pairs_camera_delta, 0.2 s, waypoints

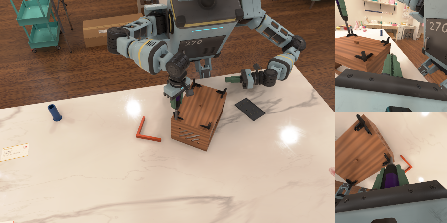R 38 -36 1083, 1 66 75, -70 54 -47, 29. L 314 -167 1306, -99 3 14, 9 -66 74, 3. Base. Camera 1082, -1 -65 -76

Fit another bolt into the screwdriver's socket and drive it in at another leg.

R: position x=+0 y=+2 z=+4 rotation rx=+0.8 ry=+0.1 rz=-0.1 grip=-29 | L: position x=-3 y=-2 z=-3 rotation rx=+7.5 ry=-2.5 rz=+0.1 grip=+3 | base forward=+0 left=+0 turn_left=+0.0
